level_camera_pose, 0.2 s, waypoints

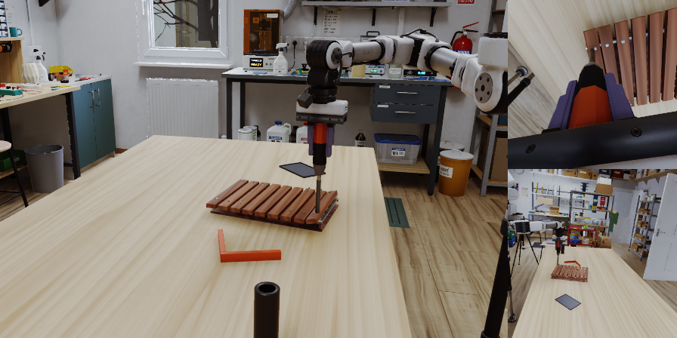R 163 289 1104, 1 100 1, -93 1 37, 31. Base. Camera 494, 0 29 96, 100 -1 0
R541572526501600501407501537031 B500500500

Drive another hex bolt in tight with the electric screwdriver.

R541572526501600501407501537000
